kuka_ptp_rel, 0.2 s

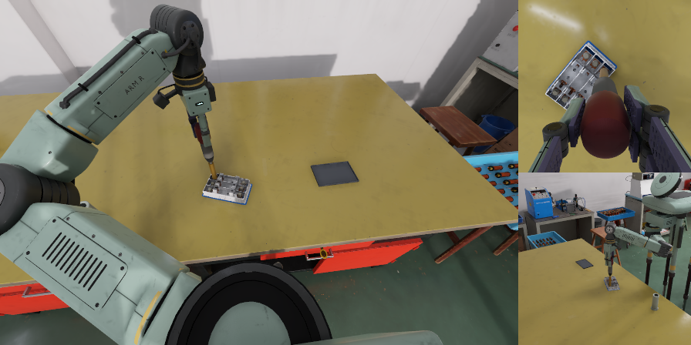R joints -63 97 68 104 -102 -110 24, 680 94 215, 1 2 -100, 93 38 1, 36. Torso joints 618. Base. Camera 231 -9 583, 63 -7 -77, -11 -99 0

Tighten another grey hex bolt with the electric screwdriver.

PTP_REL {A1 -0.01, A2 -0.13, A3 0.11, A4 0.02, A5 0.20, A6 0.08, A7 0.07}
GRIP(0.0)
